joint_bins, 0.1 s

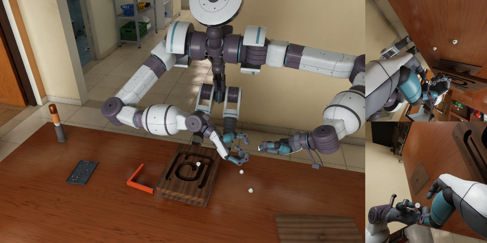R joints 85 31 -76 122 -134 37 -35, 559 240 189, -21 98 0, 70 15 -70, 15, tips 24 33 133, 26 83 135, 9 54 92. L joints 119 81 -105 109 -28 72 -47, 558 274 207, 20 -98 0, 69 14 71, 2, tips 24 -41 133, 27 -72 135, 9 -56 81. Torso joints 393. Base. Camera 1539 244 971, -79 -24 -56, -27 96 -2

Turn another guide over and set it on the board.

128 128 128 128 128 128 128 32 128 128 128 128 128 128 128 128 128 128 128 128 128 128 128 128 1 128 128 128 128 128 128 128 128 128 128 128 128 128
